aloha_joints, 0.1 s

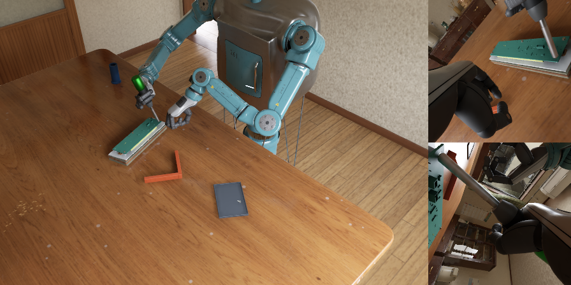R joints 21 47 -33 109 -21 11 -2, 556 -164 153, 97 20 -17, -13 93 34, 0, tips 35 64 103, 20 38 67, 5 38 66. L joints 49 9 -62 111 9 -99 56, 460 -15 80, 0 0 -100, -99 17 0, 2, tips 18 -34 107, 18 -60 108, 6 -44 74. Torso joints 255. Base. Camera 1180 998 1044, -51 -57 -64, -74 67 -1
[0.851, 0.161, -1.075, 1.939, 0.161, -1.723, 0.978, 0.02, 0.018, -0.034, 0.107, 0.018, -0.060, 0.108, 0.006, -0.044, 0.074, 0.373, 0.827, -0.583, 1.897, -0.360, 0.186, -0.027, 0.00, 0.035, 0.064, 0.103, 0.020, 0.038, 0.067, 0.005, 0.038, 0.066, 0.255, 0.000, 0.000, 0.000]

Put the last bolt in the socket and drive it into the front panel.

[0.851, 0.161, -1.075, 1.940, 0.161, -1.723, 0.978, 0.02, 0.018, -0.035, 0.107, 0.018, -0.060, 0.108, 0.006, -0.044, 0.074, 0.376, 0.833, -0.582, 1.910, -0.358, 0.176, -0.023, 0.00, 0.034, 0.065, 0.102, 0.021, 0.048, 0.057, 0.006, 0.045, 0.058, 0.256, 0.000, 0.000, 0.000]
